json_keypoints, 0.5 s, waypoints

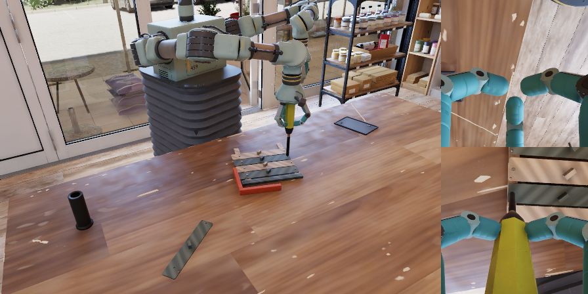R 554 8 138, 0 -2 -100, -86 -51 1, 25, tips 0 -23 132, 18 9 132, -16 10 131. L 369 296 173, 0 -1 -100, -88 -47 0, 15, tips 0 15 132, 13 -8 133, -14 -8 133. Base. Camera 1198 -836 654, -67 56 -49, 66 75 -5
{"right": {"points": [553.7, 10.2, 257.7, 573.2, 19.6, 137.6, 534.9, -3.4, 137.9], "thumb": [0.0, -22.6, 132.3], "index": [17.5, 9.2, 131.5], "middle": [-15.6, 10.4, 130.6]}, "left": {"points": [368.2, 296.6, 292.9, 353.2, 287.8, 172.9, 384.1, 304.1, 172.9], "thumb": [0.0, 15.3, 132.3], "index": [13.4, -7.6, 132.6], "middle": [-13.7, -7.6, 132.9]}, "base": [0.0, 0.0, 0.000]}

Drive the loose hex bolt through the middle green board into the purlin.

{"right": {"points": [554.5, 12.7, 257.3, 567.3, 18.0, 137.2, 541.7, 2.6, 137.5], "thumb": [0.0, -13.2, 126.9], "index": [8.4, 1.3, 124.5], "middle": [-7.3, 2.6, 123.6]}, "left": {"points": [368.4, 296.4, 292.9, 353.4, 287.6, 172.9, 384.2, 304.0, 172.9]}}
